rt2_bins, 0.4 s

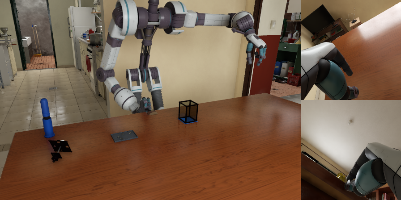R 402 -159 0, 99 -16 -1, 1 0 100, 0, tips 22 45 154, 25 66 155, 9 54 93. L 618 439 294, 0 0 -100, -98 -18 0, 19, tips 21 -31 153, 23 -85 155, 8 -54 93. Base. Camera 1623 -660 522, -87 36 -33, 38 92 0

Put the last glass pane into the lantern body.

0 128 128 132 128 128 128 255 129 137 124 130 117 124 128 127 125 128 128 128 128 128 128 216 128 128 128 128 128 128 128 128 128 128 128 128
